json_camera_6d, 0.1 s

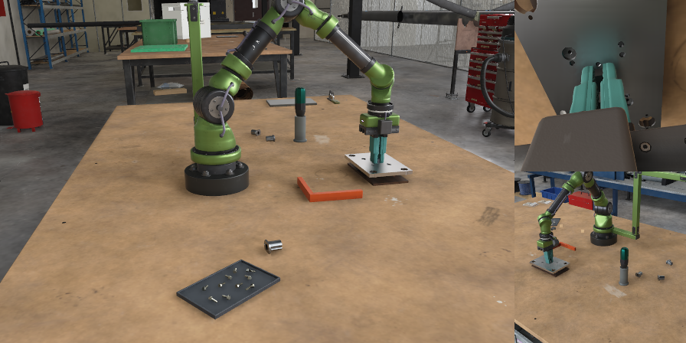R 331 -38 1338, 2 95 32, -98 8 -17, 7. Camera 1199, -2 -95 -32
{"arm": {"position": [0.331, -0.038, 1.338], "rotation": [0.184, 0.311, -0.932, -0.983, 0.077, -0.169], "gripper": 0.007}}

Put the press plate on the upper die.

{"arm": {"position": [0.332, -0.037, 1.339], "rotation": [0.183, 0.309, -0.933, -0.983, 0.076, -0.167], "gripper": 0.000}}
